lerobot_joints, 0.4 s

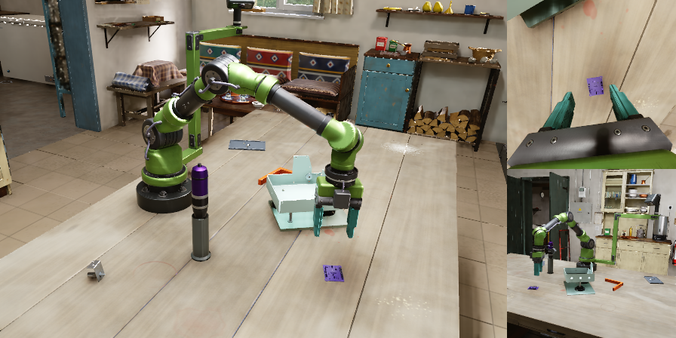R joints 20 46 18 69 -38 79 44, 526 -91 861, 1 -2 -100, 92 39 0, 65. Camera 668 -895 1361, -36 84 -41, 91 41 4
{"j1.pos": 19.9, "j2.pos": 45.7, "j3.pos": 18.3, "j4.pos": 69.2, "j5.pos": -37.8, "j6.pos": 79.4, "j7.pos": 43.9, "grip.pos": 69}

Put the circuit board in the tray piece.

{"j1.pos": 20.6, "j2.pos": 52.4, "j3.pos": 17.2, "j4.pos": 63.0, "j5.pos": -37.3, "j6.pos": 78.6, "j7.pos": 42.5, "grip.pos": 72}
